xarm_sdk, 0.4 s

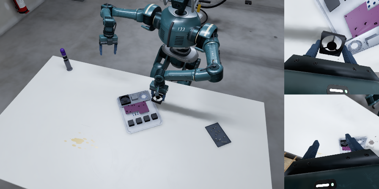R 435 -299 268, 24 0 -97, -81 56 -20, 84. L 435 112 86, 0 1 -100, 16 -99 -1, 67. Base. Camera 1160 492 1136, -51 -36 -78, -58 82 0
right.set_servo_cartesian([434.7, -299.4, 268.2, -168.6, 7.6, -123.2])
right.set_gripper_position(653)
left.set_servo_cartesian([434.7, 112.4, 86.4, -179.6, -0.1, 9.0])
left.set_gripper_position(519)
base.move(0.0, 0.0, 0.0)

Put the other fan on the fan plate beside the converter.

right.set_servo_cartesian([434.7, -299.5, 268.2, -168.6, 7.6, -123.2])
left.set_servo_cartesian([434.9, 36.4, 86.2, -180.0, 0.0, -21.4])
left.set_gripper_position(425)
